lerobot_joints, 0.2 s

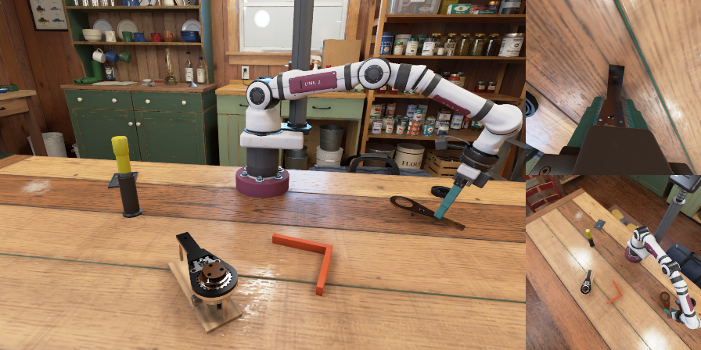R joints -70 71 43 -24 96 -14, 151 479 35, -16 -21 -97, 80 -60 0, 40. Camera 861 99 395, -92 -10 -38, -12 99 1
{"j1.pos": -70.1, "j2.pos": 71.4, "j3.pos": 42.9, "j4.pos": -24.4, "j5.pos": 96.5, "j6.pos": -13.7, "grip.pos": 50}

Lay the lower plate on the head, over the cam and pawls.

{"j1.pos": -70.1, "j2.pos": 71.5, "j3.pos": 42.9, "j4.pos": -24.4, "j5.pos": 96.3, "j6.pos": -13.7, "grip.pos": 50}
